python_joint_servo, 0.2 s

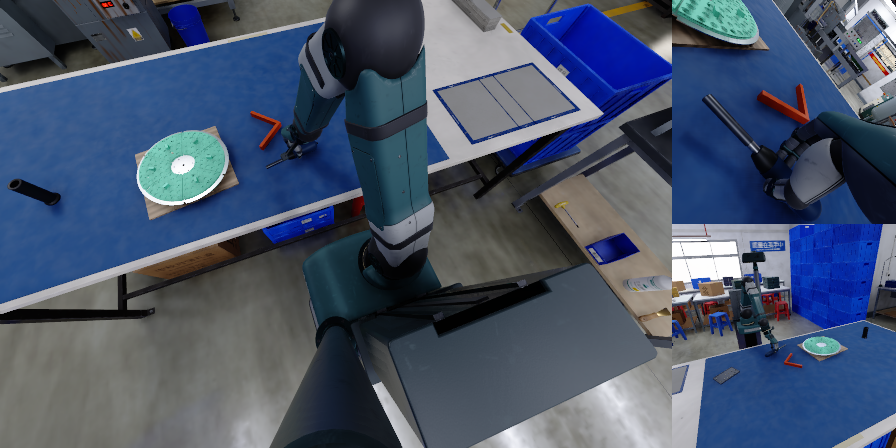R joints -13 23 128 -8 -6, 533 117 34, 2 -6 -100, 96 29 0, 24, tips 16 28 124, 21 66 125, 5 67 125. Torso joints 511. Base. Camera -7 155 676, 34 -12 -93, -33 -95 0
arm.servo_j([-0.219, 0.398, 2.229, -0.136, -0.099])
arm.gripper.move(0.024)
arm.move_thumb(0.016, 0.028, 0.124)
arm.move_index(0.021, 0.066, 0.125)
arm.move_middle(0.005, 0.067, 0.125)
torso.move(0.511)
base.move(0.000, 0.000, 0.000)

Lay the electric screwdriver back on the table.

arm.servo_j([-0.218, 0.410, 2.232, -0.151, -0.100])
arm.gripper.move(0.009)
arm.move_thumb(0.019, 0.053, 0.115)
arm.move_index(0.020, 0.050, 0.120)
arm.move_middle(0.005, 0.059, 0.122)
